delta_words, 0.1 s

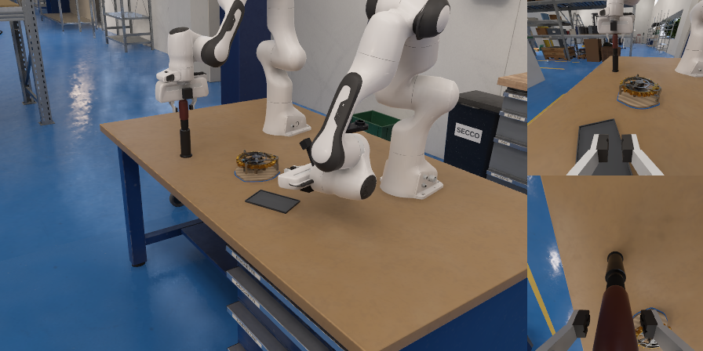R -290 520 1799, 1 100 0, 83 0 56, 54. L 97 595 1397, -69 14 71, 72 0 69, 14. Camera 713, 1 40 92, 100 -2 0

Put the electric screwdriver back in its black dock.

R up 23 near 1 tipaway 0 L right 0 tipaway 0
